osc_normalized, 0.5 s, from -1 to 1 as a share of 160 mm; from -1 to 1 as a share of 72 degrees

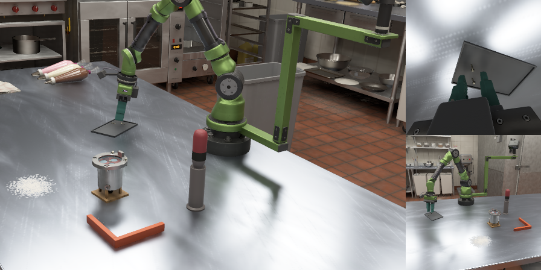R 211 -333 37, 14 -9 -99, 50 86 -1, 26. Camera 1037 1230 657, -57 -74 -36, -81 59 6

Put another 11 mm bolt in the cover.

[0.015, -0.007, -0.110, 0.001, 0.000, 0.010, 0.76]
